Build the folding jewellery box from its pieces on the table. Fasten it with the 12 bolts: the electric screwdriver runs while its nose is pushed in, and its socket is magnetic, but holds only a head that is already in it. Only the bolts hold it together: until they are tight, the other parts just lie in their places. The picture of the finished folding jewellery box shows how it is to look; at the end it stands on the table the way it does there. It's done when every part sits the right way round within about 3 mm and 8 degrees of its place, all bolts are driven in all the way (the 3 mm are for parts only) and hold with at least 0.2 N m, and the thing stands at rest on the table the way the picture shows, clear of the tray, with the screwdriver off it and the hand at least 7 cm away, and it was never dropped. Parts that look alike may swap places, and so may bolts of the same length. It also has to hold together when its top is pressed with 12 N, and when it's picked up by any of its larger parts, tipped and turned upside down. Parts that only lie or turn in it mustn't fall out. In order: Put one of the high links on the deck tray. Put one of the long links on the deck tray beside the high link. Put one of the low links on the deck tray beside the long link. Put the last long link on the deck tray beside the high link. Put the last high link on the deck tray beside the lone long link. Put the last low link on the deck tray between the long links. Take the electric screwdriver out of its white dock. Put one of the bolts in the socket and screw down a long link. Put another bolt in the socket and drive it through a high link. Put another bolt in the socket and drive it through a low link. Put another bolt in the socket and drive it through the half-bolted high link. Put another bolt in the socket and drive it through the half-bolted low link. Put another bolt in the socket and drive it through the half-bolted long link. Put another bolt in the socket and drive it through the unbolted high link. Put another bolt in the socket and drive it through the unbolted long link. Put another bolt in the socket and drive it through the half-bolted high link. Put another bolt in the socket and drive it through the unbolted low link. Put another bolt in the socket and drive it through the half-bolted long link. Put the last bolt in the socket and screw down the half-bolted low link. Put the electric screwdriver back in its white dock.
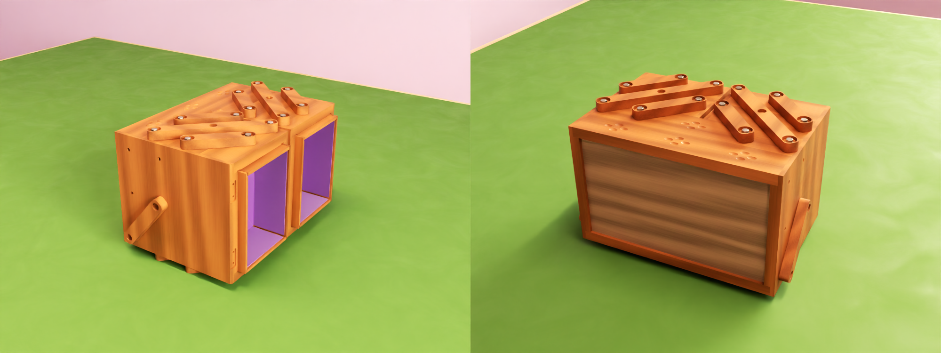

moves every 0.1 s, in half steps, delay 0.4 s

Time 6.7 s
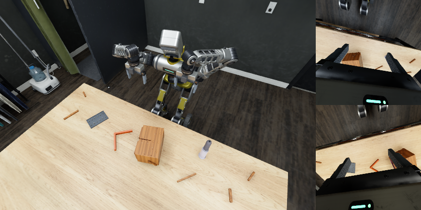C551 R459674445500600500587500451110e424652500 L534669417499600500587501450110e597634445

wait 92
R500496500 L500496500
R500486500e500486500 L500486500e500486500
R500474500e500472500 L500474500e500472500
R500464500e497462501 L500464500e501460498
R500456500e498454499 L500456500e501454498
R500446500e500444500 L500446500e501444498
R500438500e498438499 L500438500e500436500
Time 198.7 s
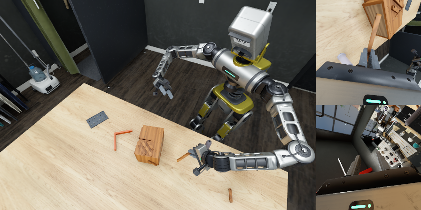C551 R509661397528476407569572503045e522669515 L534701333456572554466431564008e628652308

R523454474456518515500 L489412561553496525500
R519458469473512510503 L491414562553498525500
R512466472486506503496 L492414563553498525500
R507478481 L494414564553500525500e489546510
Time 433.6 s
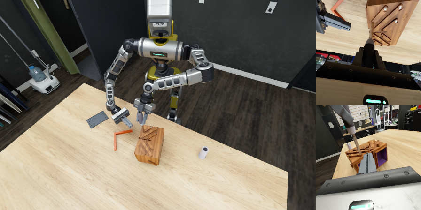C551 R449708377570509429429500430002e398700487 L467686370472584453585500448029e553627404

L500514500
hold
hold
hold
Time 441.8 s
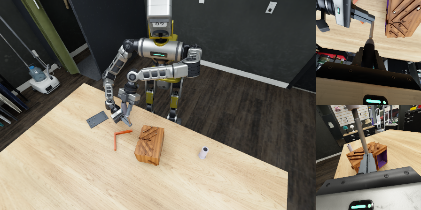C551 R449704377570509429429501430002e396698486 L447671375469584455582500443029e536621407

R500494500498500499500 L500508500503500499500
R500496500
R500500500 L501510503
R500506500
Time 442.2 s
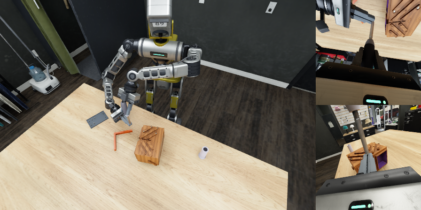C551 R449703377571509430429500429002e395697486 L447670375469584455582500443029e536621407

R502508501
R500506500
R500504500
hold
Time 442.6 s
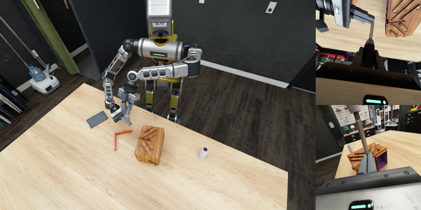C551 R449703377571509430429500429002e396698486 L447670375469584455582500443029e536621407

hold
hold
hold
hold
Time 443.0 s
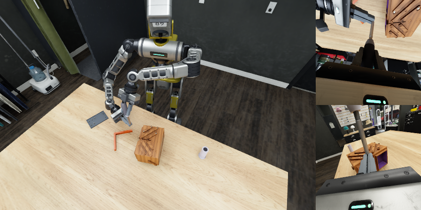C551 R449704377571508430429500429002e397698486 L448671375469584455582500443029e536622407

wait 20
R500500500500500500514
R500500500500500500511
hold
hold
hold
R500502500
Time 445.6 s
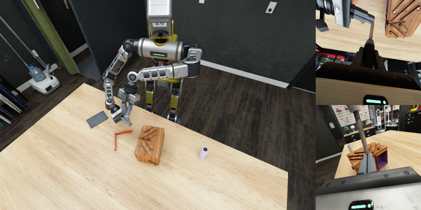C551 R449704377571508430429500429002e397699487 L448671375469584456582500443029e536622407

R499504502 L500494500
R489506510 L500484500
R477508523502500501500 L507472497
R455512540508500507500 L527468486
R434516551515500514504 L548470471
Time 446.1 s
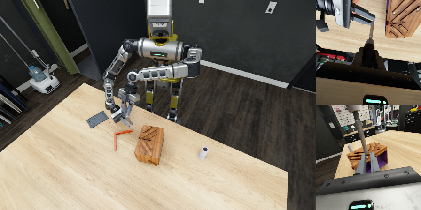C551 R449704377571508430429500429013e397699486 L448672375470585456582500443029e536622407

R423524554527500521500 L567488459
R417528553535502528500 L578508451500498500500
R412526552538502530500 L579524450
R411526554540502531500 L572534455e560516494
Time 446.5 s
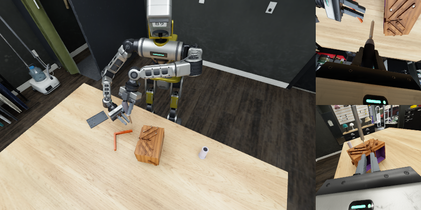C551 R442707383570513430429500429013e393697492 L451666373470584456582500443029e538620407

R408530552541502532500 L556544466
R406532551541504532500 L537544478500498500500
R404532547540504534500 L518536490
R402532546539504533500 L505526496
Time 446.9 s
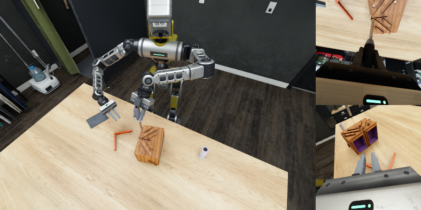C551 R423712395563545437428504431017e380680500 L468669363470584456583500444029e553622405

R401534548539504533500 L500512500
R403536552538504534500
R406538551538504534500 L499498502
R407542549538506534500 L500498500
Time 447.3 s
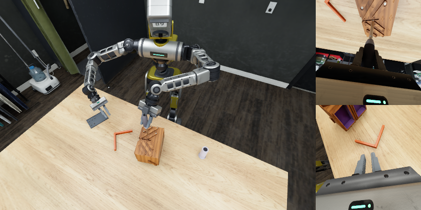C551 R402719406546576454425506434017e375668503 L475678359470584456583500444029e560626404

R412550545538506534500
R421554539534504532500
R443558529523502523500
R465556519515502514500
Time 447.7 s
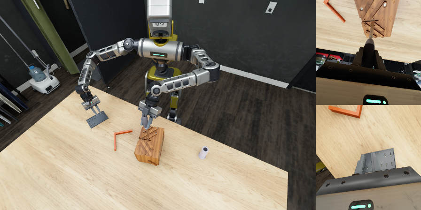C551 R381727416523595477421504439017e374665501 L475679358470584455583500445029e560627404

R488546509
R499530502
R502516501
hold
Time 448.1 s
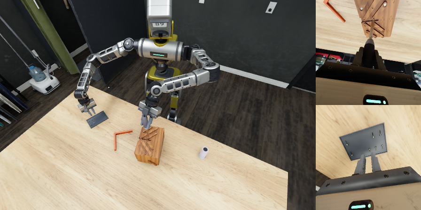C551 R365739424502600498418501442017e375668495 L475679358470584456583500445029e560627404

hold
hold
hold
hold
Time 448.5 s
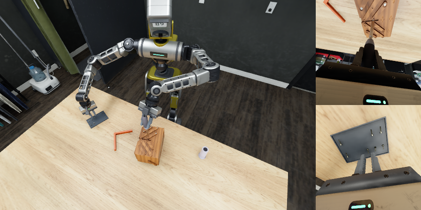C551 R364745425501600500418500443017e376671494 L475679358470584456583500445029e560627404

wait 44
R500500500499500502492
R498506499499502502500 L500502500
R498512499500504500500 L500506500
R499518497500504500500 L503512499
R499518497500504500500 L503514499
R500514500 L503512499
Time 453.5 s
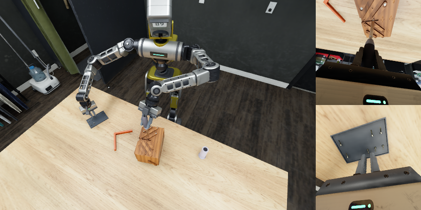C551 R364745425500600499418499443007e376671494 L475679358470584456583500445029e560627404

R501508503 L500508500
R501504503
R500500500500500500503 L498502499
R500500500500500500503 L498502496
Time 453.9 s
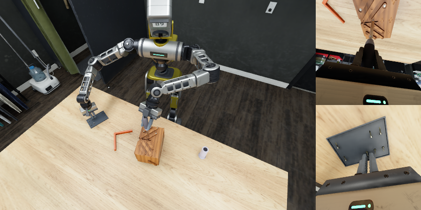C551 R364748424500600499416500445007e377672492 L475682358470584456583500445029e560628404

R500500500500500500496 L498502496
R500500500 L497498498
L497498498
R503500495 L500500500
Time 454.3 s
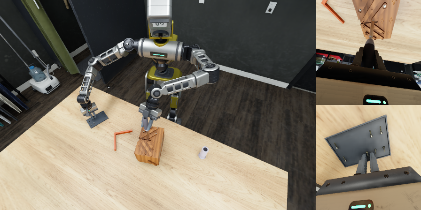C551 R364749425500600499416500445010e377673493 L475683358470584455583500445029e560629403

R505502491 L502502501497500501500
R505500491 L503502502
R503500495 L501502503
R502504497
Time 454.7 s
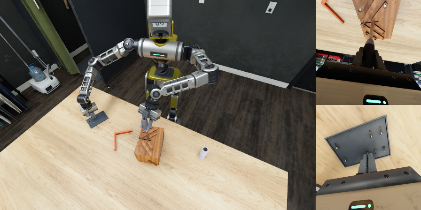C551 R364749424500600499416500445003e377673492 L474683357471585456583500445029e559629403

R501508498 L500500500
hold
R500506500
R500506500500500500495
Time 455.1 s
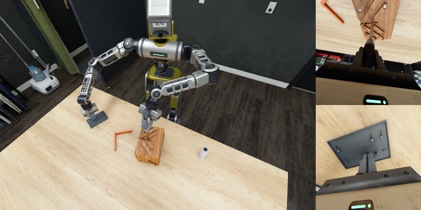C551 R365750423500600499416500445003e378673491 L475684358470584455583500445029e559629403

hold
hold
hold
hold
